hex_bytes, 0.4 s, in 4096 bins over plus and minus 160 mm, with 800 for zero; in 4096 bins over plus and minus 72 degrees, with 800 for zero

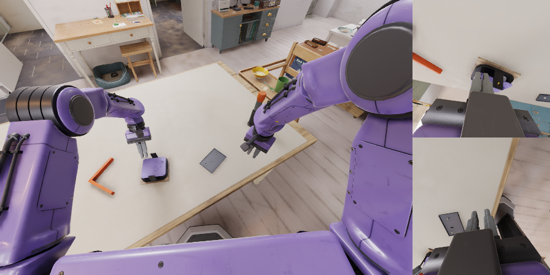R 195 541 320, 0 100 1, 77 0 -64, 16. L -284 596 341, 7 86 -51, 94 11 32, 6. Base. Camera 652, 0 81 59, 100 0 0

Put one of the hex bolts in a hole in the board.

800800800800800800D4480B801828800800800FFD800800800
